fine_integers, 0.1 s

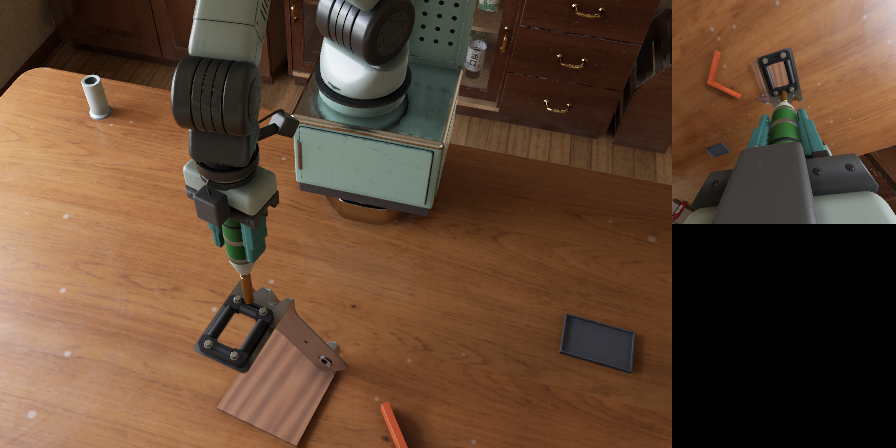R 443 -79 340, 1 0 -100, -27 -96 0, 38. Camera 923 170 1002, -62 -16 -77, -26 96 1
44319,-7863,33964,-31111,4258,-207,3755

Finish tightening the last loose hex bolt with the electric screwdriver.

44006,-9225,34001,-31116,4266,-214,2756
